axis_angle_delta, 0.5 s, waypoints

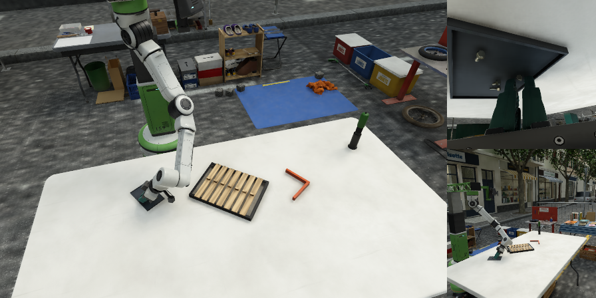R 771 -117 24, -27 -59 -76, 91 -42 0, 10. Base. Camera 1609 83 1032, -71 16 -68, 24 97 -3

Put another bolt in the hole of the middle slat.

position: 0.0 0.0 -0.3
